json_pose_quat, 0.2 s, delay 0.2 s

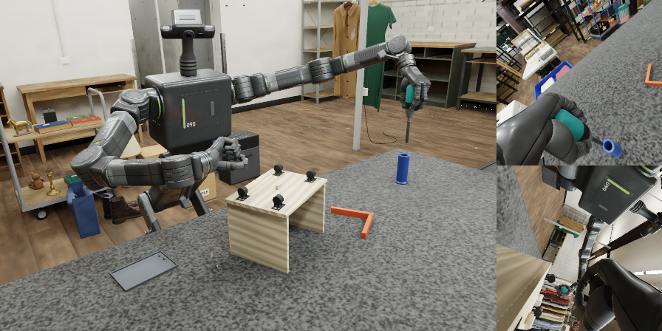R 523 -86 243, 38 91 -19, -89 41 19, 0, tips 17 39 107, 19 51 108, 6 45 63, -10 43 56, -22 42 51. L 561 585 292, -1 -9 -100, -98 17 0, 28, tips 15 -21 124, 24 -62 125, 6 -66 125, -10 -43 56, -22 -42 51. Base. Camera 1334 -636 600, -77 52 -35, 57 82 -4
{"right": {"position": [0.523, -0.086, 0.243], "rotation": [0.492, -0.366, 0.680, 0.401], "gripper": 0.000, "thumb": [0.017, 0.039, 0.107], "index": [0.019, 0.051, 0.108], "middle": [0.006, 0.045, 0.063], "ring": [-0.010, 0.043, 0.056], "little": [-0.022, 0.042, 0.051]}, "left": {"position": [0.561, 0.585, 0.292], "rotation": [0.034, 0.642, -0.765, 0.030], "gripper": 0.028, "thumb": [0.015, -0.021, 0.124], "index": [0.024, -0.062, 0.125], "middle": [0.006, -0.066, 0.125], "ring": [-0.010, -0.043, 0.056], "little": [-0.022, -0.042, 0.051]}, "base": [0.000, 0.000, 0.000]}

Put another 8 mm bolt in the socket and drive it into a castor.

{"right": {"position": [0.523, -0.085, 0.243], "rotation": [0.493, -0.366, 0.680, 0.402], "thumb": [0.020, 0.054, 0.097], "index": [0.023, 0.037, 0.098], "little": [-0.021, 0.042, 0.051]}, "left": {"position": [0.561, 0.586, 0.260], "rotation": [0.034, 0.642, -0.765, 0.031], "gripper": 0.013, "thumb": [0.015, -0.046, 0.116], "index": [0.023, -0.055, 0.123], "middle": [0.005, -0.050, 0.117], "little": [-0.021, -0.041, 0.051]}}
